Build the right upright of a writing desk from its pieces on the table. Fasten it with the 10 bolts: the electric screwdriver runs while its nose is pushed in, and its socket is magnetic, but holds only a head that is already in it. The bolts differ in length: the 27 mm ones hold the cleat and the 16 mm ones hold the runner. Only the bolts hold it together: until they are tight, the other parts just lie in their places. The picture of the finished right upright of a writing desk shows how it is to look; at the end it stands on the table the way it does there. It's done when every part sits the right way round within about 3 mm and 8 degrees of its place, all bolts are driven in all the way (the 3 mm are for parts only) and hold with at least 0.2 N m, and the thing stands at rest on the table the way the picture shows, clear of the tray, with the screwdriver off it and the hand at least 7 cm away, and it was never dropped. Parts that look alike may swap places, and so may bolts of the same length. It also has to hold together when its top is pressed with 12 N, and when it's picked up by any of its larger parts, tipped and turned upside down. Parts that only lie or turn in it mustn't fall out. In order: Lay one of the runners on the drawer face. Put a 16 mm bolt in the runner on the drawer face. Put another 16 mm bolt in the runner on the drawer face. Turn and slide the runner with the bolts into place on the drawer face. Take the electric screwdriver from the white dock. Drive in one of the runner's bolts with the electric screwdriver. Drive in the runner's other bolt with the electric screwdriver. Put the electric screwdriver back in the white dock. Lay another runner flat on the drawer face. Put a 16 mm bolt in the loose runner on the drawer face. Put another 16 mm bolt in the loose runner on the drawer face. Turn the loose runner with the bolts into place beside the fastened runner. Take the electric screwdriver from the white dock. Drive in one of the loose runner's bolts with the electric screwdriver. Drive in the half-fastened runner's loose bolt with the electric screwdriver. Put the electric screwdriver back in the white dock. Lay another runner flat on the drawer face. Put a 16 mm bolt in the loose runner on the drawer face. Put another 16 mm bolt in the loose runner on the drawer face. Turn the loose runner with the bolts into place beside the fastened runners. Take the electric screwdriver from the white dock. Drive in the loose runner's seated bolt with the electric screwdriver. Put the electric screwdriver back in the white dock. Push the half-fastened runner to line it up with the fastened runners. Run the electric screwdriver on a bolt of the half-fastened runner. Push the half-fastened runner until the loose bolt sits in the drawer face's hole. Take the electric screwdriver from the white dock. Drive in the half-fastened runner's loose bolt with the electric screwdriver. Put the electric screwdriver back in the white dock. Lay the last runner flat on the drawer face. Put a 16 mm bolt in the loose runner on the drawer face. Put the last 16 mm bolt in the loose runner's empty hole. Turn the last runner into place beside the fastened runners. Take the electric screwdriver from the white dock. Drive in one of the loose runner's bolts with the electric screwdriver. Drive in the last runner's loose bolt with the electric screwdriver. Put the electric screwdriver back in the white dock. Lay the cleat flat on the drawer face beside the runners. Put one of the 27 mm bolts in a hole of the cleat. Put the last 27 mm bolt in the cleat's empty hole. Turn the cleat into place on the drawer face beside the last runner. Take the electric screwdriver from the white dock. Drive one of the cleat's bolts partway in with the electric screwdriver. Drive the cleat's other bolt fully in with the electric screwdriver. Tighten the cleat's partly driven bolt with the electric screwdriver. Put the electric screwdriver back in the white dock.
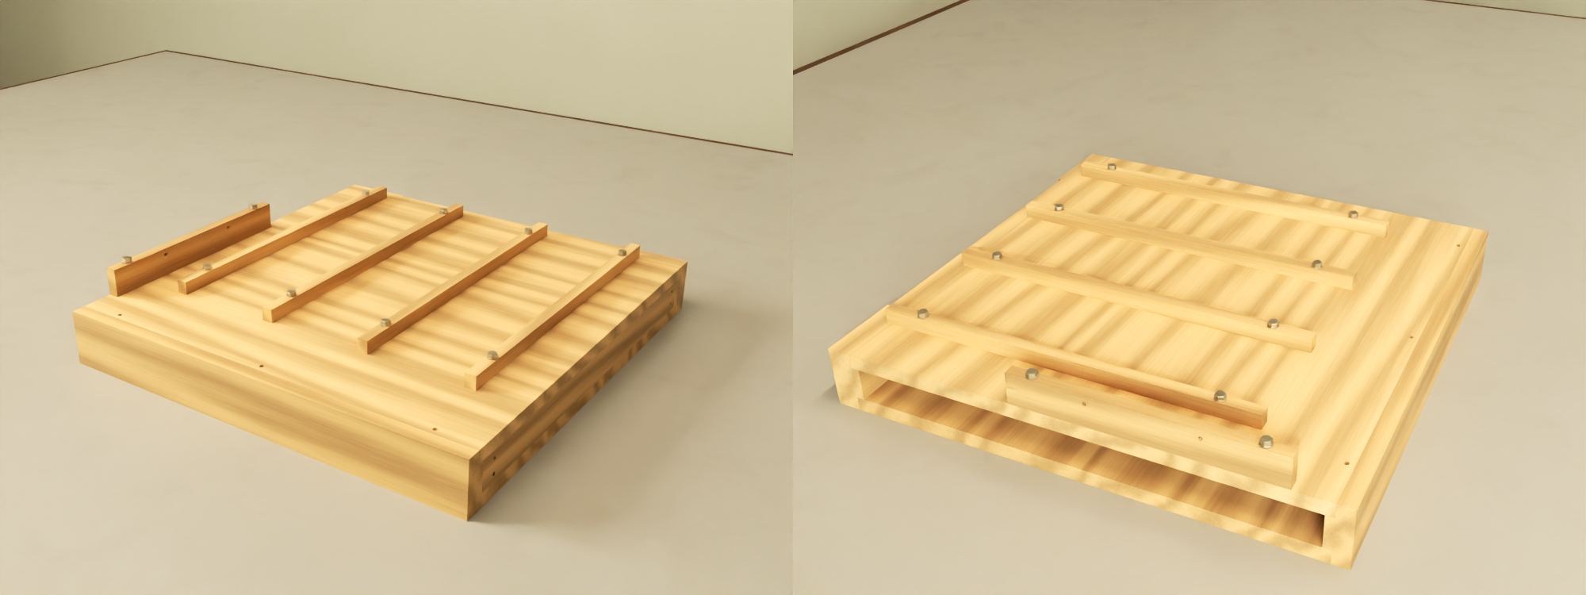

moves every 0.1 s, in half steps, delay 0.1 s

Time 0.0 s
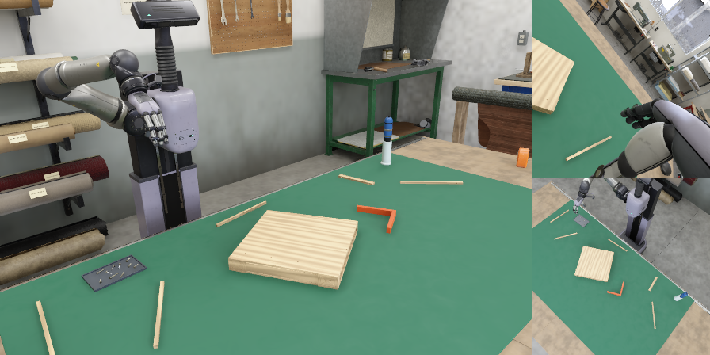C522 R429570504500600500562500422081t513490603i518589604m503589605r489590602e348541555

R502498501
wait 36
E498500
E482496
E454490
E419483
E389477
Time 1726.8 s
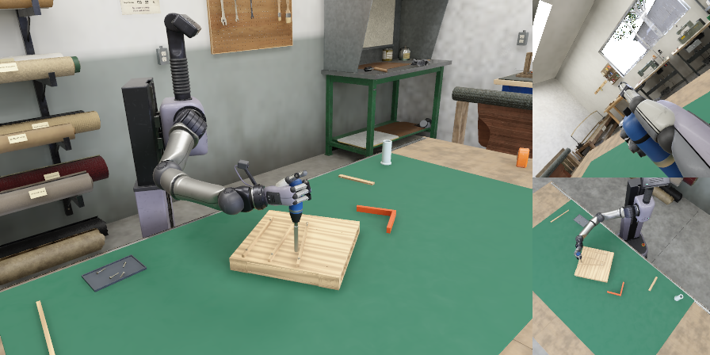C522 R524600495583485554554496416000t557579566i518540577m504533572r490538573e423611544

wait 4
R500490504
R500476502
R502458502
R502440502
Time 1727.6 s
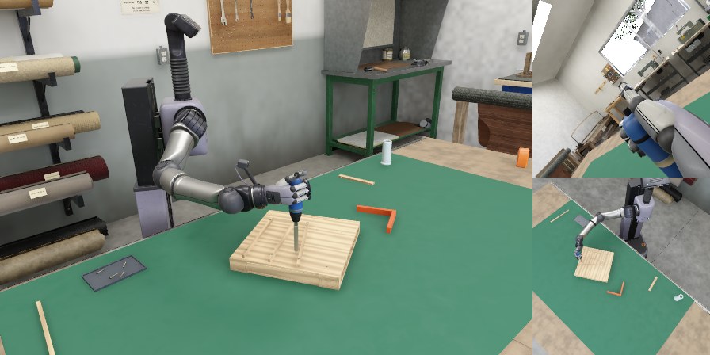C522 R524599495583485554554496416000t557579566i518540577m504533572r490538573e422611544

R502432504
R502434504
R502448504
R502466504
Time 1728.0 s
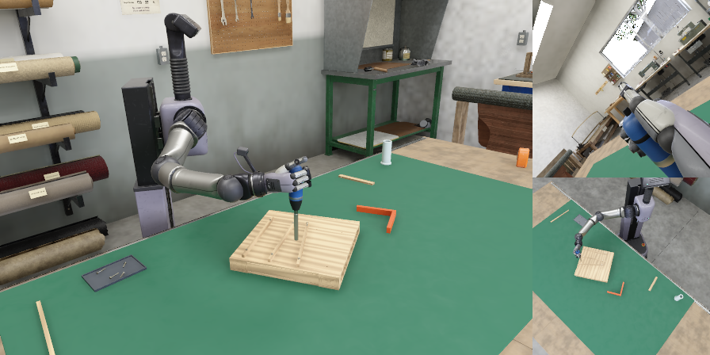C522 R524590495583485554554496416000t557579566i518540577m504533572r490538573e422606543

hold
hold
hold
hold
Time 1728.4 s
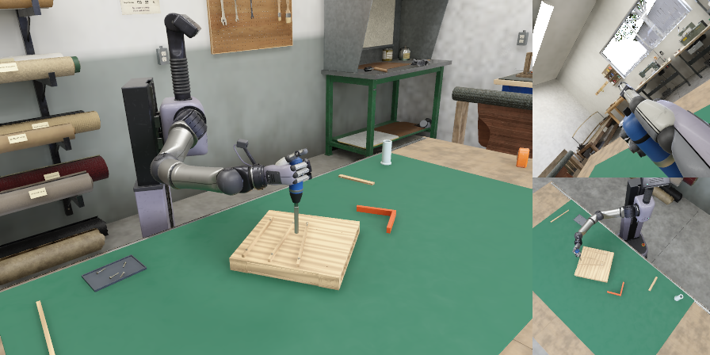C522 R524586495583485554554496416000t557579566i518540577m504533572r490538573e422605543

hold
B501501499
B507506497
B517514493
B528522489
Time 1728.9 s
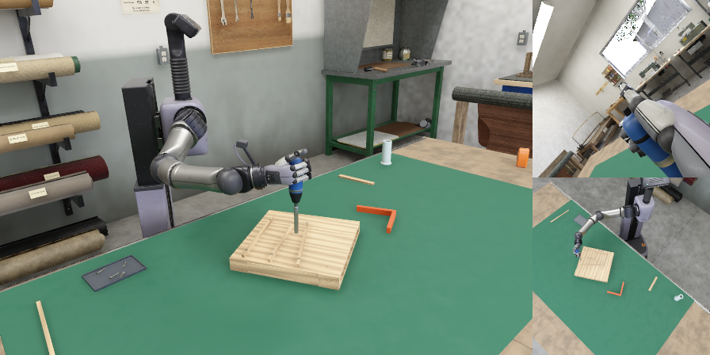C522 R524586495583485554554496416000t557579566i518540577m504533572r490538573e423605544

B537529485
B543535482
B547538481
B548538480
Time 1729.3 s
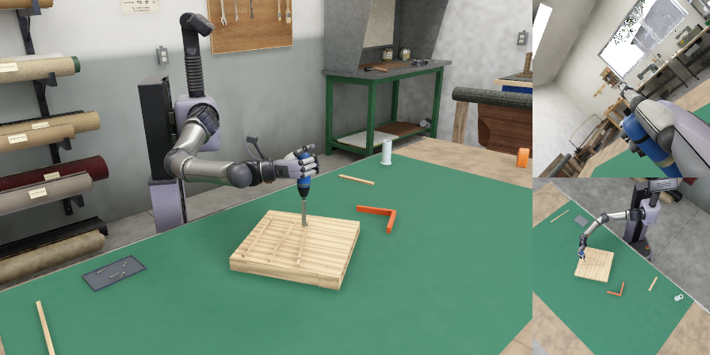C522 R531586505585485550550496414000t557579566i518540577m504533572r490538573e431605557

B547537480
B543534482
B536529485
B528522489
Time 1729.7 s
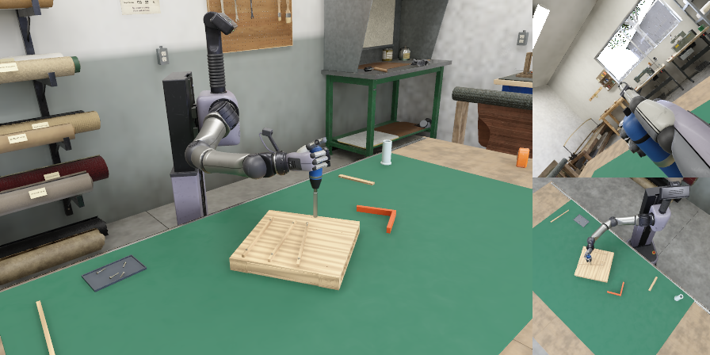C522 R541586517588485545545496411000t557579566i518540577m504533572r490538573e444605574

B518515493
B508507496
B506506497
B512513494
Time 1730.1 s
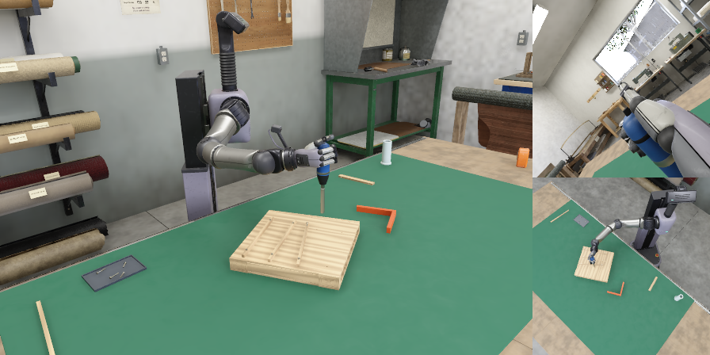C522 R545586522589485543543496410000t557579566i518540577m504533572r490538573e450605582

B522523490
B531532487
B537539484
B541543481
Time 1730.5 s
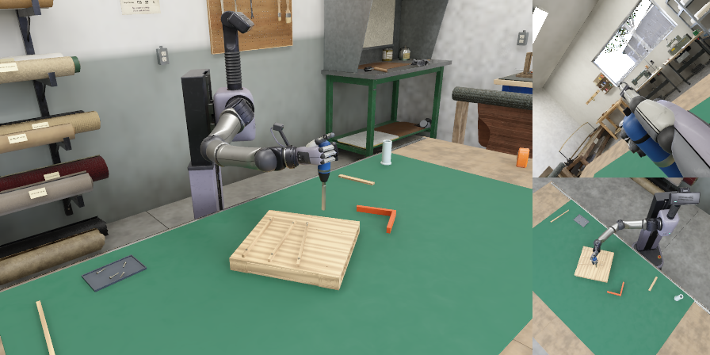C522 R548586528590485541540496409000t557579566i518540577m504533572r490538573e455605591

B543545480
B543544481
B539541483
B534536485
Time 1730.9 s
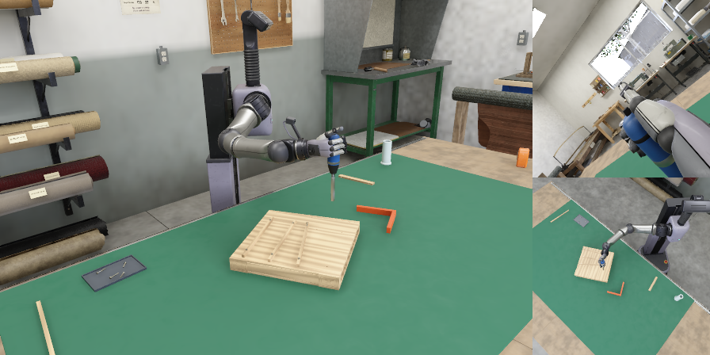C522 R557586542592485535535496406000t557579566i518540577m504533572r490538573e467605610

B527528488
B519519491
B509510496
hold
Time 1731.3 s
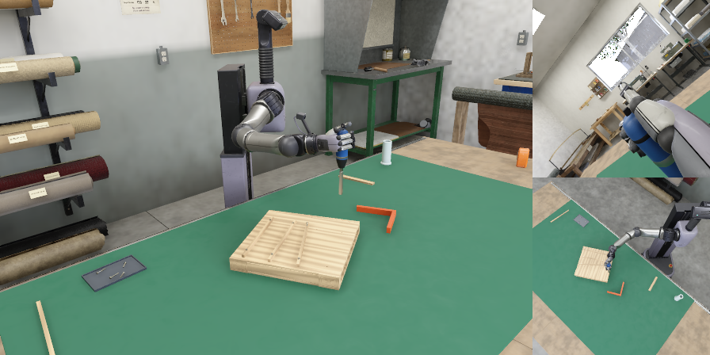C522 R564586551594485532531496405000t557579566i518540577m504533572r490538573e477605622

hold
hold
hold
hold
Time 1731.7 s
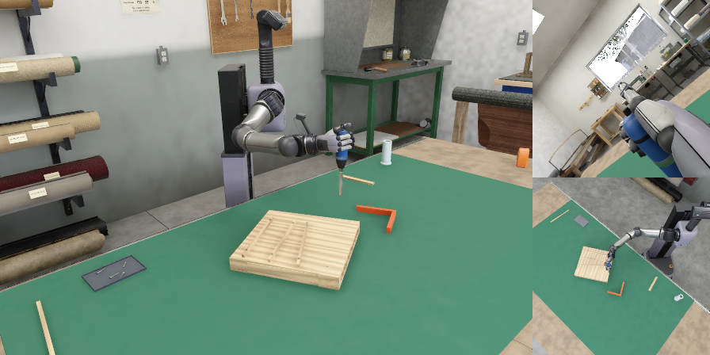C522 R564586550594485531531496405000t557579566i518540577m504533572r490538573e477605623

hold
hold
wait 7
R503496508
R510498523500494500500
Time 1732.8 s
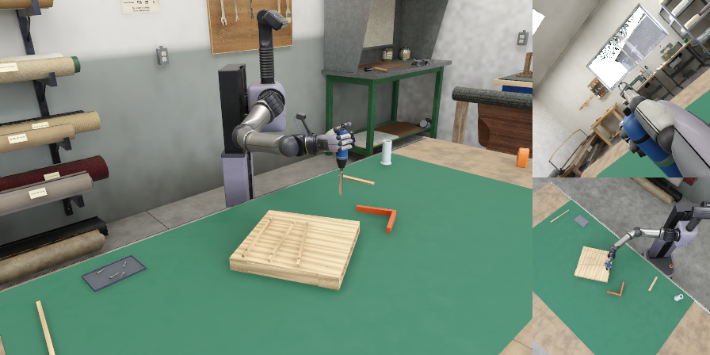C522 R564586551594485532531496405000t557579566i518540577m504533572r490538573e477605623

R519498546500488500500
R535498578500478502500
R545496604498472502500
R552496621498466500500
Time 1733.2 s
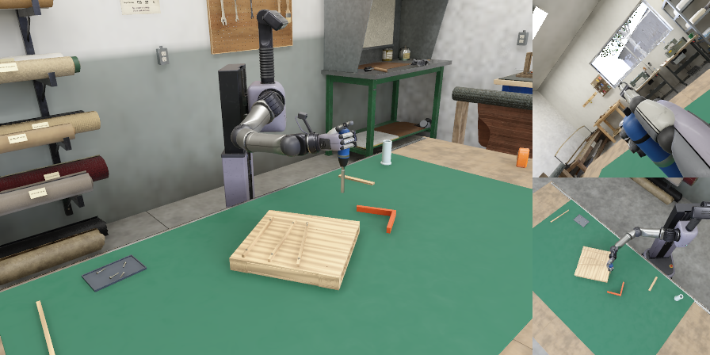C522 R566586556592485536536496407000t557579566i518540577m504533572r490537573e475605623

R553498629498464500500
R553500629500464500500
R555500629500464502500
R555498627500464502500
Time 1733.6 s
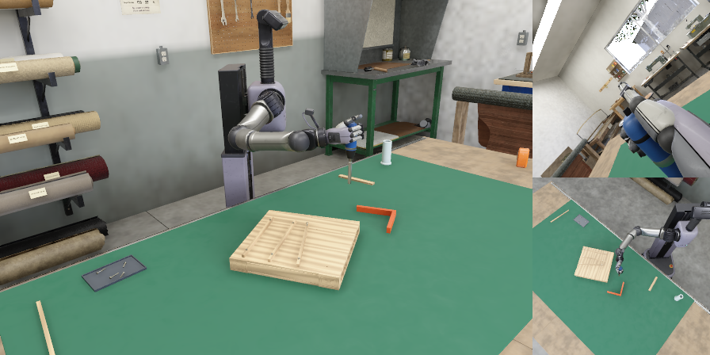C522 R574586576584485552553496415000t557579566i518540577m504533572r490537573e473607625

R557494627498462500500
R557496627498462500500
R556496625498462500500
R557498627498464500500
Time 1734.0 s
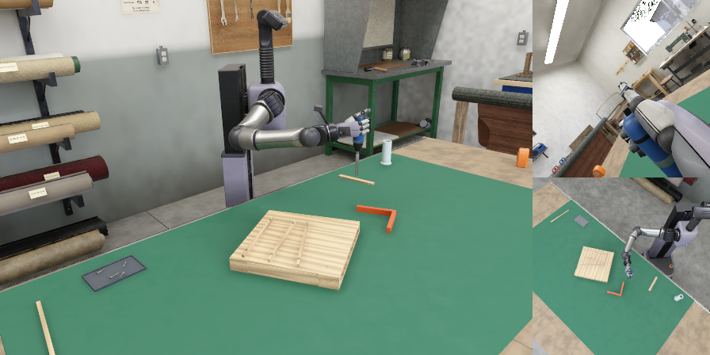C522 R583586596572485568568496427000t557579566i518540577m504533572r490537573e474607624

R555498629498464500500
R553500631498464500500
R553498631500464500500
R551498632500464502500
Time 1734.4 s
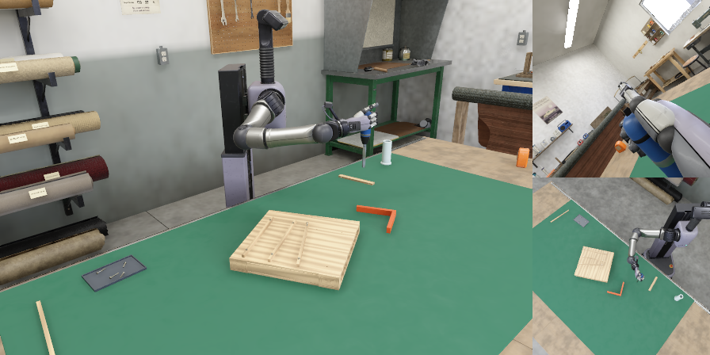C522 R591586616557485581581496442000t557579566i518540577m504533572r490537573e479606622

R552496634498464502500
R554496635498464500500
R556494635498464500500
R556496635498464500500
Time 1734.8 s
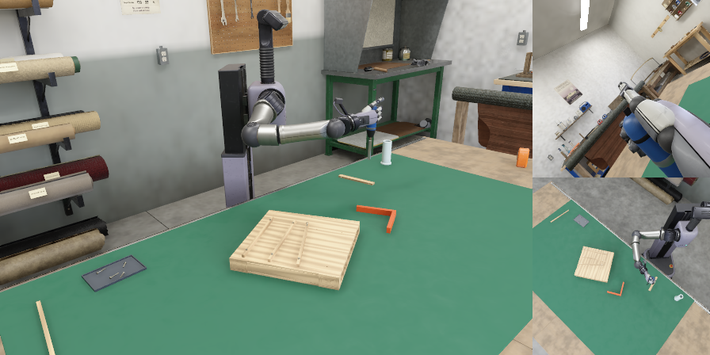C522 R599586637540485590591496459000t557579566i518540577m504533572r490537573e487602619

R554498633498464500500
R553500631498464500500
R555500629498466500500
R559500628500466500500
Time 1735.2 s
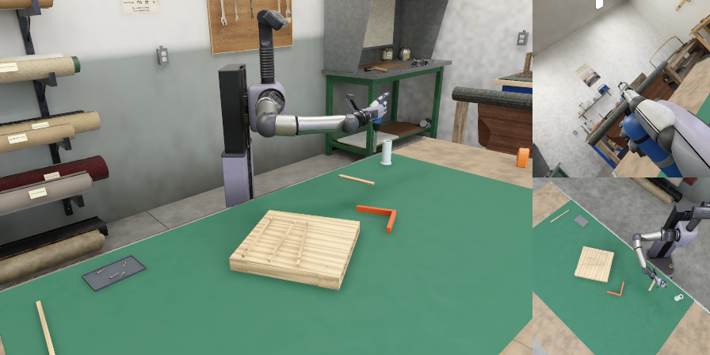C522 R607586659521485597598496479000t557579566i518540577m504533572r490537573e501592617

R559500632500466500500
R562500634500466500500
R560500634500466500500
R557498633500466500500
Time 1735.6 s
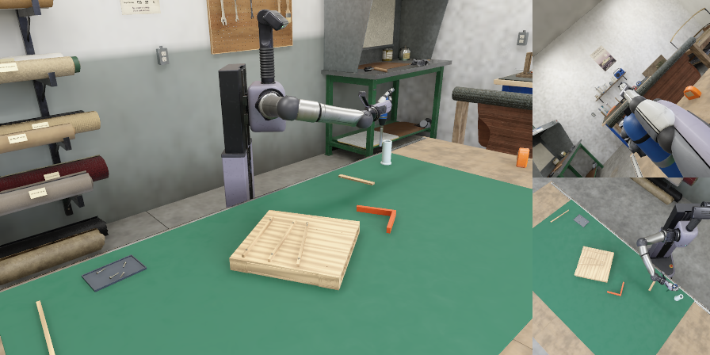C522 R616586679502485599600496498000t557579566i518540577m504533572r490537573e521579621

R552496625500466500500
R544494609500472500500
R534496588500478500500
R522500561498484500500
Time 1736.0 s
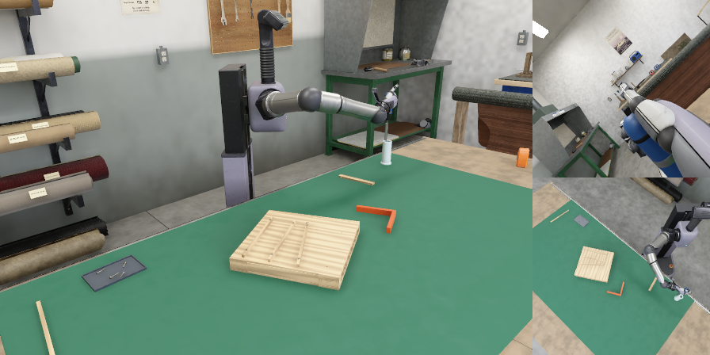C522 R624586698483485597599496516000t557579566i518540577m504533572r490537573e540575631

R512502539498490500500
R505502521
hold
hold
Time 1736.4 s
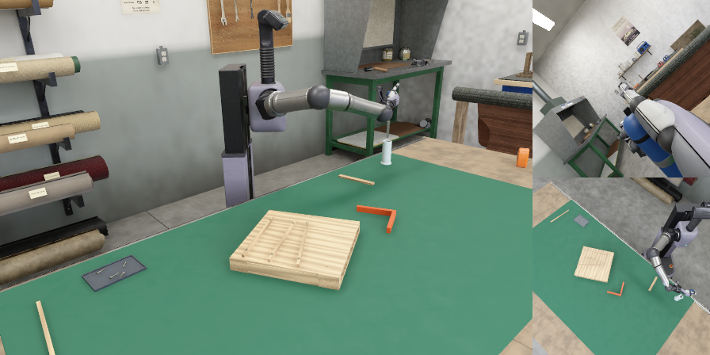C522 R627587705476485596597496523000t557579566i518540577m504533572r490537573e547575637

R499498504
hold
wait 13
R496508503497500496500
R494520503497500494500
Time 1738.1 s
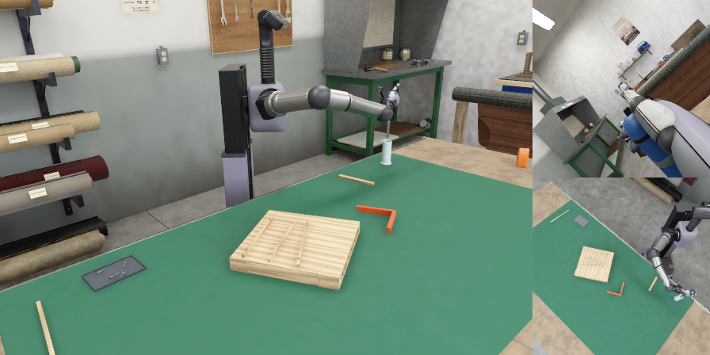C522 R627587706476485596597496523000t557579566i518540577m504533572r490537573e547575637

R492538503
R492550503
R494558503
R496564503
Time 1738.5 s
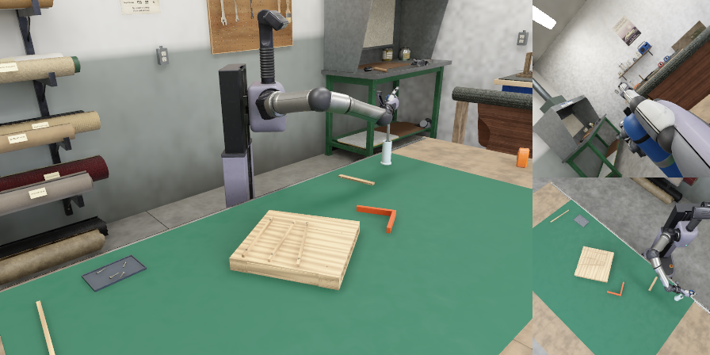C522 R626592706476486596597494523000t557579566i518540577m504533572r490537573e548577637

R498566502
R499566504
R500562502
R498556502
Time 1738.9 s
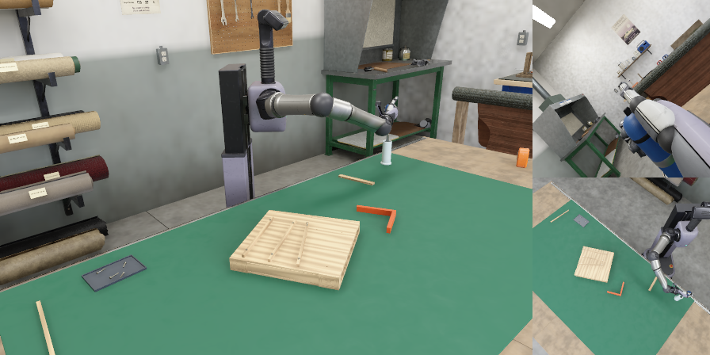C522 R626603706476486596597494523000t557579566i518540577m504533572r490537573e550583637

R498548502
R496536503
R496522503
hold
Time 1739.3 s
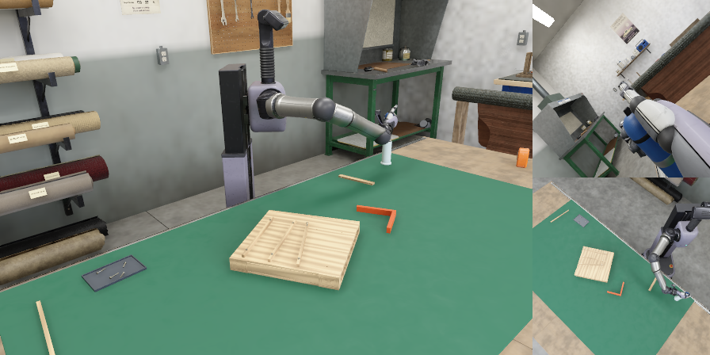C522 R626611706476486596597494523000t557579566i518540577m504533572r490537573e552587639

hold
hold
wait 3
R498498502
R496502503
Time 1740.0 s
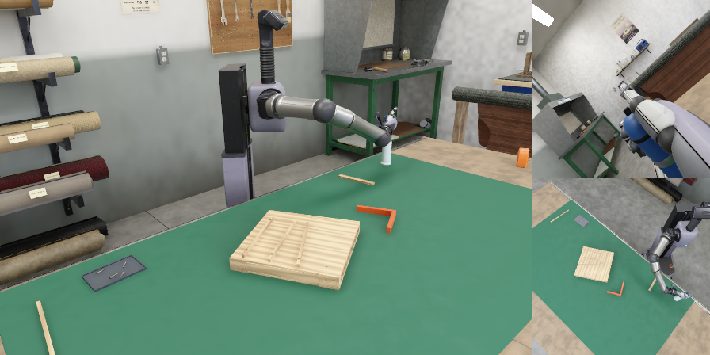C522 R626613706476486596597494523000t557579566i518540577m504533572r490537573e552588639

R496506503
R496510503
R498510502
hold
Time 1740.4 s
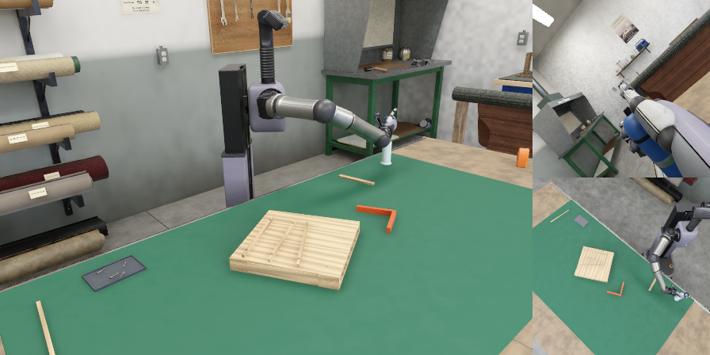C522 R626614706476486596597494523000t557579566i518540577m504533572r490537573e552589639

R498504502
hold
hold
hold
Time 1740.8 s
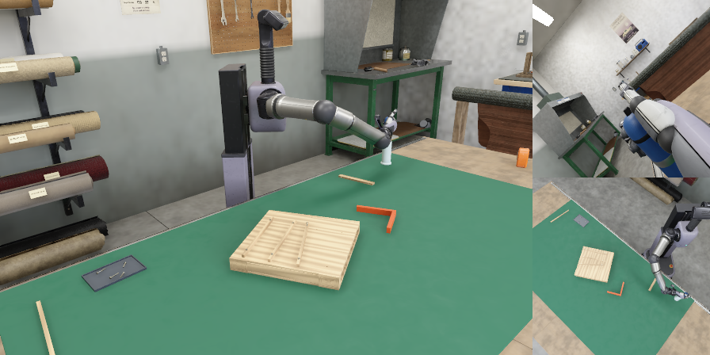C522 R626615706476486596597494523000t557579566i518540577m504533572r490537573e552589639

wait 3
Rm500500496
Ri500504501m500506504r500504503
Ri501515508m500522515r499514510
R498498500500500500500i501522509m500534519r499523513
Ri501520508m500528514r499521512
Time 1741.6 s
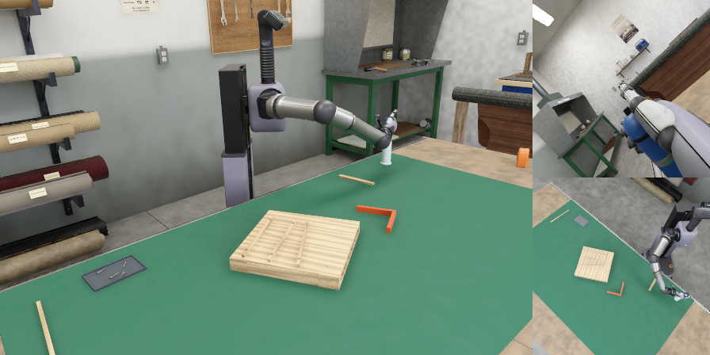C522 R626615706476486596597494523000t556580567i518548582m504544582r490545580e552589639

Ri501513504m500517507r499513506
Ri501509502m500509502r499508503
Ri500505500
Ri500502500
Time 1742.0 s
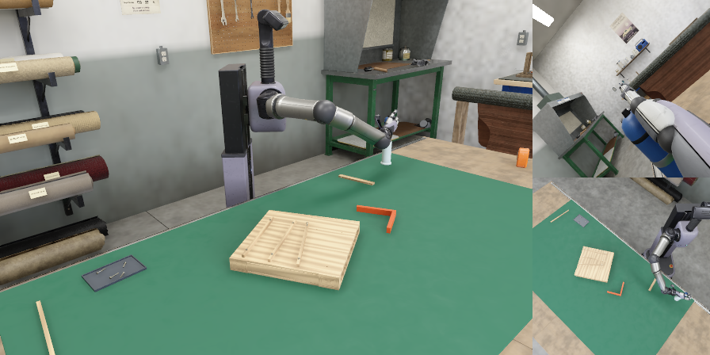C522 R626615706476486596597494523000t554580567i519566588m504569593r489564589e552589639

hold
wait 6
R506498497
R519498489
R529480481
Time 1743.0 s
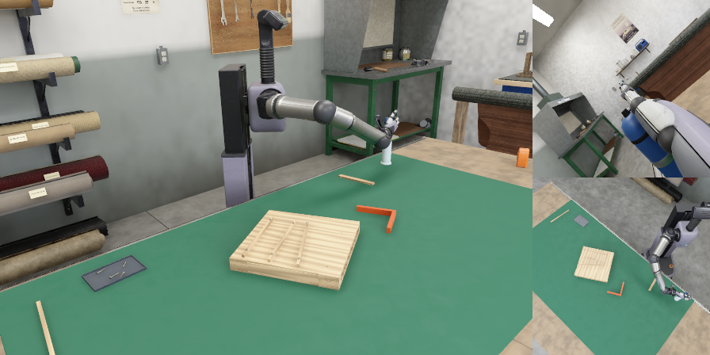C522 R627615705476486596597494523000t554580567i519567588m504570593r489565589e553590639

R535452476
R529418481
R519392489
R508378497
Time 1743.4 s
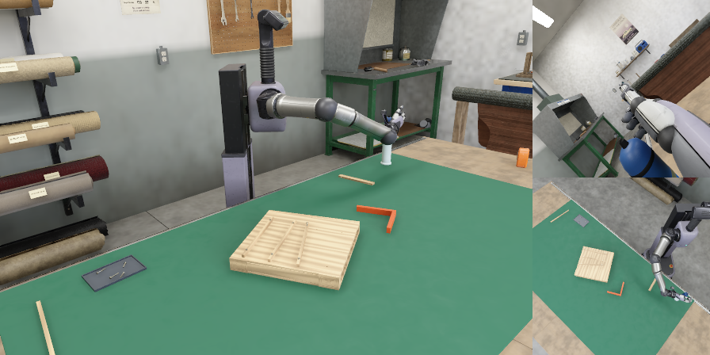C522 R632608702476486596597494523000t554580567i519567588m504570593r489565589e554588641

R500370498
R498376498
R496388501
R496416503
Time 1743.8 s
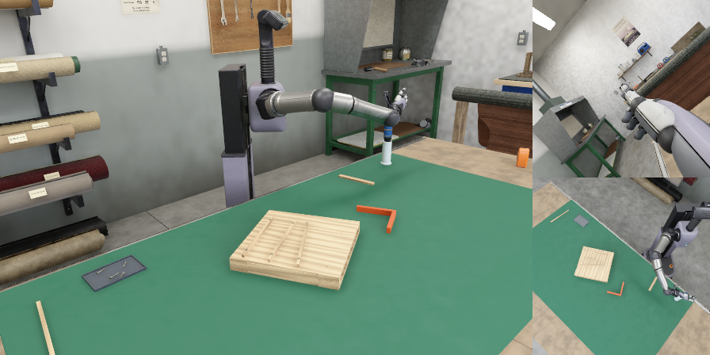C522 R632588701476486596597494523000t554580567i519567588m504570593r489565589e551578640

R498450502
R498476502
hold
hold
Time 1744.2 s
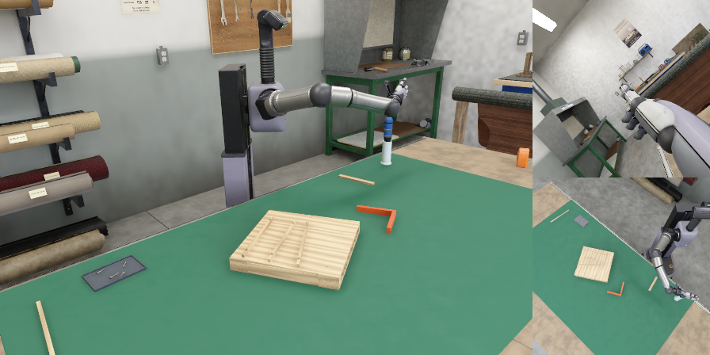C522 R632580701476486596597494523000t554580567i519567588m504570593r489565589e550573640

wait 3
R493498505498498498500
R485498510494492499500
R473496519489486498500
R458496527483480497500e491488495
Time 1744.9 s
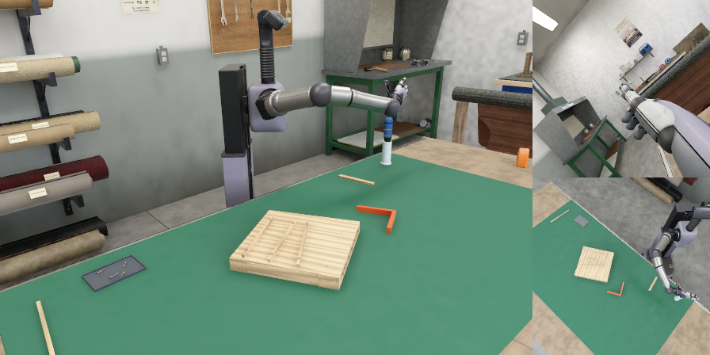C522 R632580702475487596597494524000t554580567i519567588m504570593r489565589e549573640

R443498533477474496500e486488490
R428500534469470495500e482486487
R419504535463466494500e478484487
R410510532454464491500e476482488
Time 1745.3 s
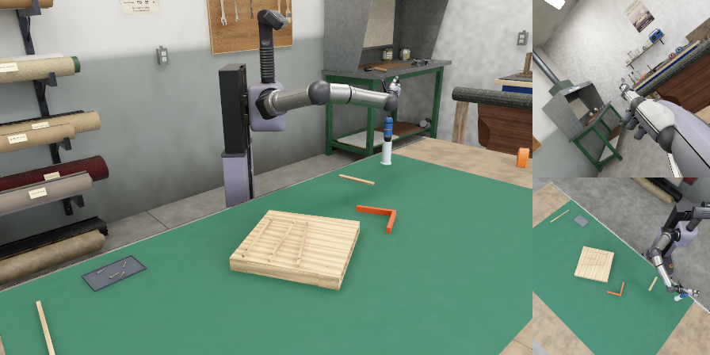C522 R624580706463498593593495537000t554580567i519567588m504571593r489565589e548571639

R405516527446462488500e473480486
R405522517437464488500e469478485
R410528506431468485500e469478483
R420532492424474480500e465480483
